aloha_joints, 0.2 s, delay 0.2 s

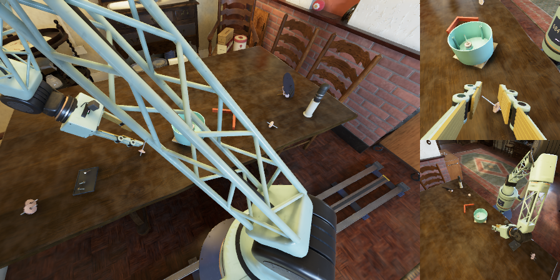R joints -40 41 105 -27 67 -6, 588 281 107, -9 -62 -78, -91 37 -19, 40. Torso joints 7. Base. Camera 49 180 670, 56 -25 -79, -41 -91 0
[-0.697, 0.717, 1.826, -0.471, 1.166, -0.110, 0.23, 0.007, 0.000, 0.000, 0.000]

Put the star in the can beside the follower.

[-0.508, 0.729, 1.717, -0.162, 1.237, -0.056, 0.23, 0.007, 0.000, 0.000, 0.000]
